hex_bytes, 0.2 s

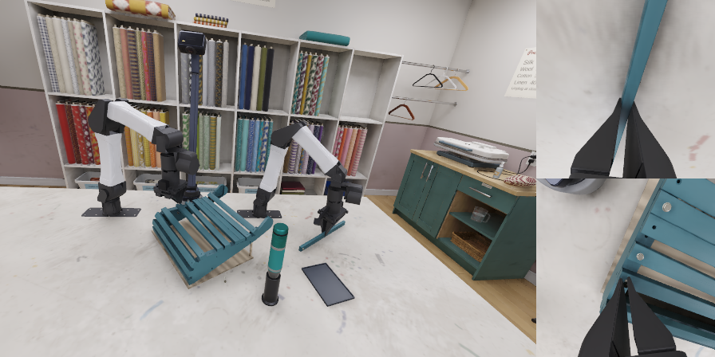R -286 446 804, 0 100 2, 97 1 -25, 6. L 285 537 815, 13 98 12, -69 0 73, 10. Camera 556, 4 37 93, 99 -11 0

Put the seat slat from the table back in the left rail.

7FF7FB80080E80155EFFF800800800800800800FF1
